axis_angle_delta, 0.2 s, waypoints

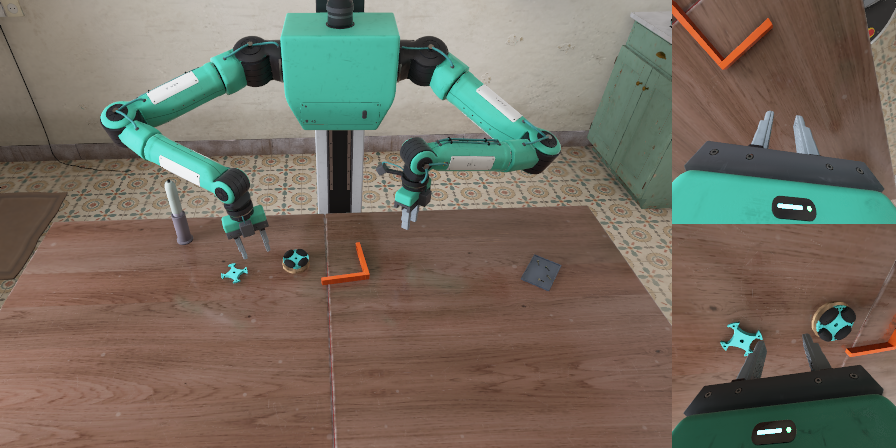R 485 -232 68, 10 20 -98, -31 94 16, 54. L 441 188 136, 0 0 -100, -81 59 0, 31. Base. Camera 1443 -4 989, -76 -1 -65, 0 100 0

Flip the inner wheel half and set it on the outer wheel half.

right position: 0.8 -1.9 -0.2; rotation: -0.33 -0.07 0.94 9.5
left position: 0.0 0.0 0.0
base: 0.0 0.0 0.0
